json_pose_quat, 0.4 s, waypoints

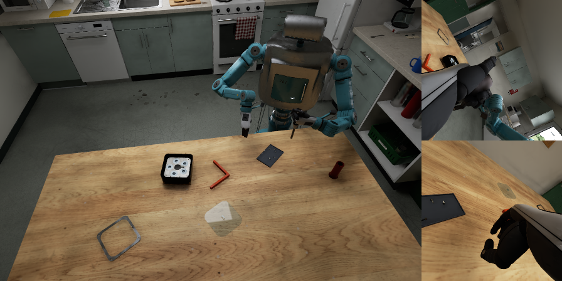R 501 -171 861, -2 8 -100, 100 5 -2, 5, tips 18 32 106, 18 62 108, 6 43 74. L 456 31 1092, -59 -74 32, -77 64 7, 0, tips 66 -95 79, 21 -31 69, 5 -32 60. Base. Camera 1481 -19 1902, -62 -24 -75, -33 94 -3
{"right": {"position": [0.501, -0.171, 0.861], "rotation": [0.037, -0.689, -0.723, -0.022], "gripper": 0.005, "thumb": [0.018, 0.032, 0.106], "index": [0.018, 0.062, 0.108], "middle": [0.006, 0.043, 0.074]}, "left": {"position": [0.456, 0.031, 1.092], "rotation": [0.745, 0.273, -0.513, 0.327], "gripper": 0.000, "thumb": [0.066, -0.095, 0.079], "index": [0.021, -0.031, 0.069], "middle": [0.005, -0.032, 0.060]}, "base": [0.000, 0.000, 0.000]}

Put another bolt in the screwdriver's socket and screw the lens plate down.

{"right": {"position": [0.517, -0.089, 0.834], "rotation": [0.052, -0.737, -0.673, -0.044], "middle": [0.006, 0.043, 0.073]}, "left": {"position": [0.451, 0.088, 1.097], "rotation": [0.750, 0.262, -0.520, 0.312], "thumb": [0.064, -0.096, 0.079], "index": [0.022, -0.032, 0.065], "middle": [0.005, -0.034, 0.058]}}
